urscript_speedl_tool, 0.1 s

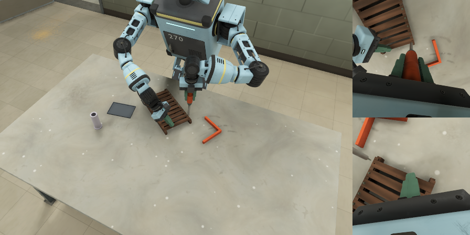R -27 1077 864, 55 79 -27, -43 0 -90, 0. L 71 921 914, -1 100 0, 100 1 -2, 29. Base. Camera 1118, 0 76 65, 100 0 0

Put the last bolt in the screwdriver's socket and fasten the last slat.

speedl(in_tool([0.000, 0.000, 0.000, 0.00, 0.00, 0.00]), a=5) # right
rq_move(255) # right
speedl(in_tool([0.016, 0.005, 0.042, 0.00, 0.00, 0.00]), a=5) # left
rq_move(255) # left
set_base([0.000, 0.000, 0.00])
